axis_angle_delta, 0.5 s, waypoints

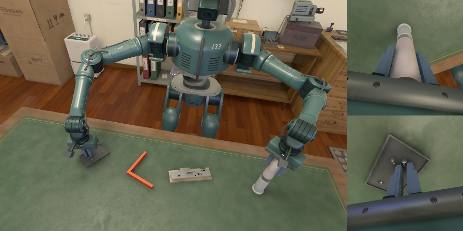R 506 -433 19, -8 -1 -100, 19 -98 0, 8. L 519 329 169, -2 -2 -100, -65 -76 3, 37. Base. Camera 996 1 796, -73 -9 -68, -17 98 6

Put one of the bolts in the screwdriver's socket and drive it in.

right position: 0.0 0.0 -0.3; rotation: -0.20 -0.26 0.94 0.1; gripper: 0.9
left gripper: 2.7
base: 0.0 0.0 0.0
